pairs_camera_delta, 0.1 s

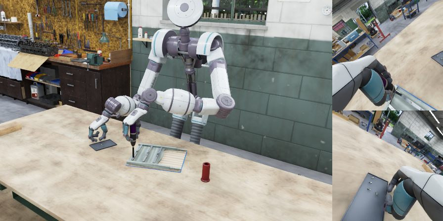R -441 197 1923, -3 94 33, -88 13 -46, 0, tips 24 44 133, 27 73 136, 9 54 93. L -190 149 1659, 1 94 34, 72 -24 65, 23, tips 20 -30 153, 34 -72 154, 8 -75 154. Base. Camera 1608, 3 -94 -33

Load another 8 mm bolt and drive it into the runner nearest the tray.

R: position x=+0 y=+0 z=+0 thumb thumb_x=+0 thumb_y=+0 thumb_z=+0 index index_x=+0 index_y=+0 index_z=+0 middle middle_x=+0 middle_y=+0 middle_z=+0 | L: position x=+1 y=+4 z=+2 rotation rx=+0.2 ry=+0.1 rz=-0.2 grip=-15 thumb thumb_x=+3 thumb_y=-37 thumb_z=-13 index index_x=-4 index_y=+17 index_z=-7 middle middle_x=-1 middle_y=+18 middle_z=-9 | base forward=+0 left=+0 turn_left=+0.0
